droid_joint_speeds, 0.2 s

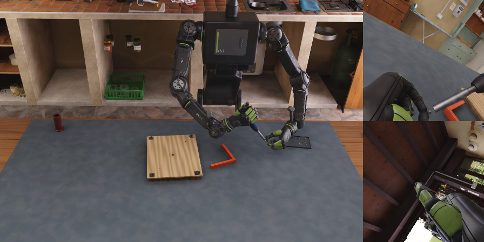R joints 51 12 -87 56 33 73 127, 457 79 290, -53 65 55, 85 40 34, 0, tips 65 95 80, 22 45 72, 5 44 73, -11 41 73, -29 45 71. L joints 5 37 -23 84 120 -32 -13, 476 160 74, 6 -94 -33, -100 -6 0, 0, tips 18 -39 106, 19 -52 108, 7 -44 71, -10 -40 64, -21 -39 58. Torso joints 468. Base. Camera 1916 -252 1201, -82 0 -57, 0 100 1

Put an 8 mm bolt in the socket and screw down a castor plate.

[0.00, 0.00, 0.00, 0.00, 0.00, 0.00, 0.00, 1.00, 0.000, 0.000, 0.000, 0.000, 0.000, 0.000, 0.000, 0.000, 0.000, 0.000, 0.000, 0.000, 0.000, 0.000, 0.000, 0.13, 0.08, -0.11, -0.05, -0.02, -0.12, 0.16, 1.00, 0.000, 0.000, 0.000, 0.000, 0.000, 0.000, 0.000, 0.000, 0.000, 0.000, 0.000, 0.000, 0.000, 0.000, 0.000, 0.000, 0.000, 0.000, 0.00]
